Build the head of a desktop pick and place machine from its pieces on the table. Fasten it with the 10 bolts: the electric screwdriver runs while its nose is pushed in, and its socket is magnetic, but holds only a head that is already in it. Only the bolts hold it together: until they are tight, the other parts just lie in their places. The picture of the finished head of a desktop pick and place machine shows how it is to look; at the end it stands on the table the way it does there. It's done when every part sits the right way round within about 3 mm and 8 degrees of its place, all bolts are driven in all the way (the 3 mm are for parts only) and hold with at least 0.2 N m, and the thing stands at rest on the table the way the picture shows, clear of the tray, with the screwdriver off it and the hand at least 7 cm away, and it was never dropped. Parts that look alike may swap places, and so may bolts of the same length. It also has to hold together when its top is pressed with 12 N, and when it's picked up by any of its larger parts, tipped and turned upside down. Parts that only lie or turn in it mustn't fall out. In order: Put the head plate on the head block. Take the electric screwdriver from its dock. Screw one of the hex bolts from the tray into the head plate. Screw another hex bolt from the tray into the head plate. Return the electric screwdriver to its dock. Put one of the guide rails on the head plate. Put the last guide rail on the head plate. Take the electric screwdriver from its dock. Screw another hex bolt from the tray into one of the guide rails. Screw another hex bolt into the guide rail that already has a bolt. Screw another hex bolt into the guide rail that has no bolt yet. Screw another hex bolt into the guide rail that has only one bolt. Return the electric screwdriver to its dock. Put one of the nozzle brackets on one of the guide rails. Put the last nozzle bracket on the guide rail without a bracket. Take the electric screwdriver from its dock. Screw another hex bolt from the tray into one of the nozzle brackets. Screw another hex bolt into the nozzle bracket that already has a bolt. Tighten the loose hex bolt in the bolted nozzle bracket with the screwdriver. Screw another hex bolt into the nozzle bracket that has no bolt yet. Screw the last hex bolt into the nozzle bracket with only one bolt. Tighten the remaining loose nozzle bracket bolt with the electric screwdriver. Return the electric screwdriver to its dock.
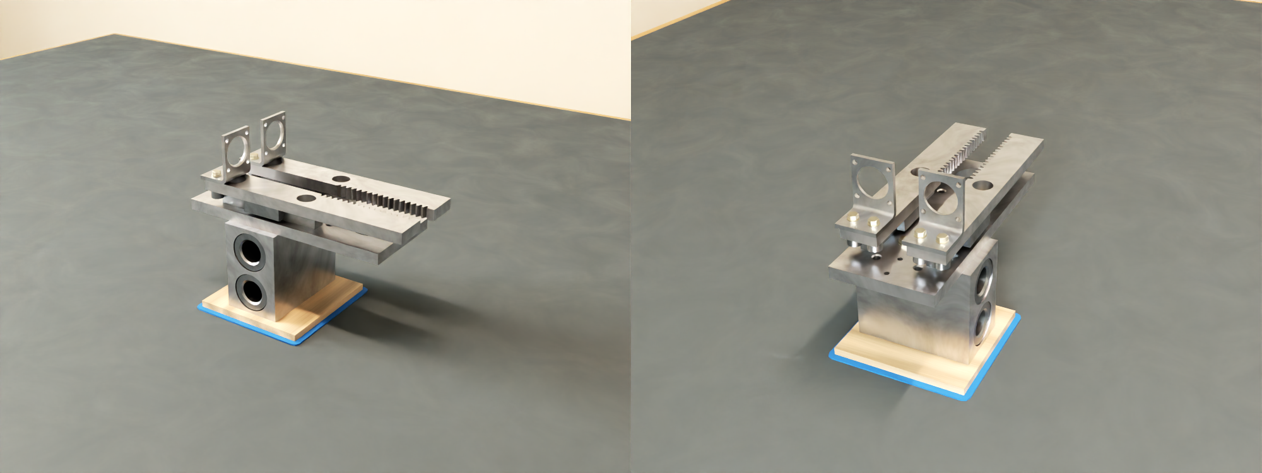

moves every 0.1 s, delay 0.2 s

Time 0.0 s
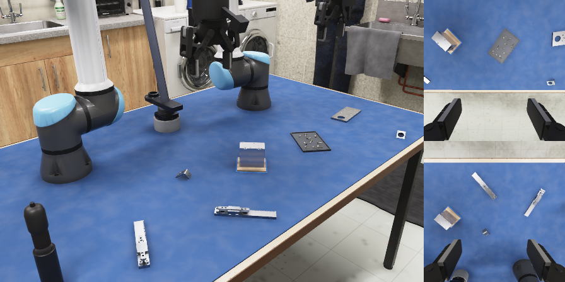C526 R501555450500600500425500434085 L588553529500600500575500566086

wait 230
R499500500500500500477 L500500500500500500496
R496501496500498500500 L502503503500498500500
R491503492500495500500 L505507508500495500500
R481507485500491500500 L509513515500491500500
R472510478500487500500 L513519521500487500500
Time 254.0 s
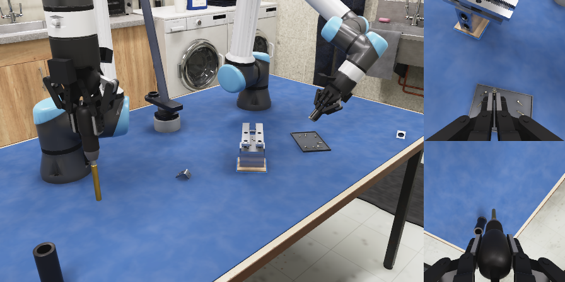C526 R449566409499600499596500473035 L585617538436576492474488596002

R538493535 L498487488496506516500
R537493533500498500500 L498487489496506516500
R538493533500498499500 L499487488496506517500
R538494533501498499500 L499487488496506517500
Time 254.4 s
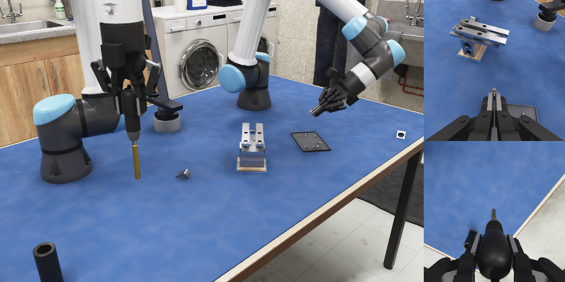C526 R466563424499600499597500475035 L584611532420559495486489598002

R538494534501498499500 L498487488496506517500
R538494534501498500500 L498487488496506517500
R538494534500498500500 L499488488496506516500
R538494533500498499500 L499488489496506516500
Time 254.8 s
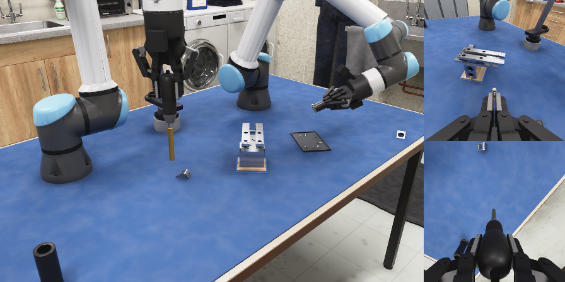C526 R483560439500600499598500478035 L583605527408539499497493600002

R538493534501498499500 L498488490497505516500
R538494533501498499500 L495491492497504513500
R538494534501498499500 L493495494498503510500
R538494534501498499500 L491498497499502506500
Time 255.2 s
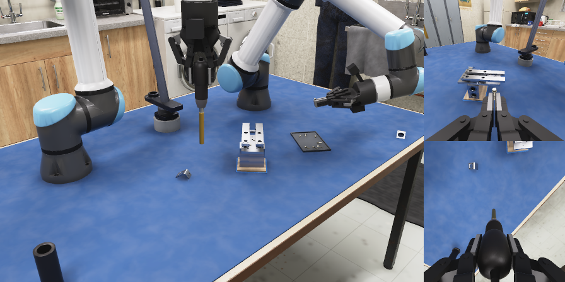C526 R499558454500600499598500481035 L582600523402520505505499600002

R538494533 L491500499
R539494533500498500500 L492501500
R538494533500498500500 L495502501
R537494533501498499500 L498501500
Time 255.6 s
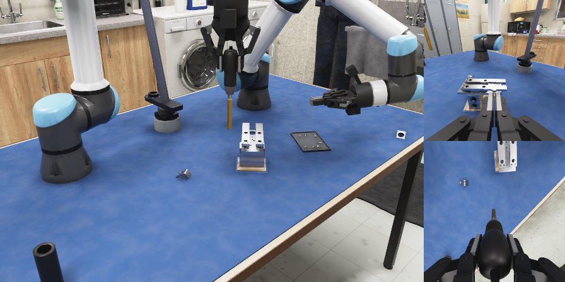C526 R516555469500600499599500484035 L579599522401515507507500600002

R537493534501498499500
R539493534501498500500
R538494533500498500500
R538495533500498499500
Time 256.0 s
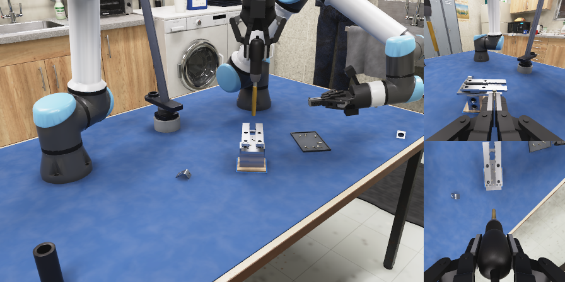C526 R533552485500600499599500487035 L578599522401515507507500600002

R538494534501498499500
R538494534501498500500
R538494532
R539494533500498500500
